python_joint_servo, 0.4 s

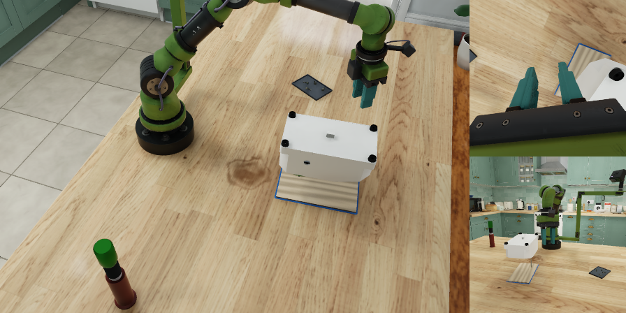R joints -29 39 -34 64 -4 94 114, 522 103 210, 7 5 -100, 58 -81 0, 33. Camera 497 -789 904, -22 63 -74, 94 34 0
arm.servo_j([-0.506, 0.685, -0.592, 1.112, -0.075, 1.636, 1.996])
arm.gripper.move(0.033)

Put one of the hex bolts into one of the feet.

arm.servo_j([-0.633, 0.658, -0.485, 1.276, -0.066, 1.463, 1.838])
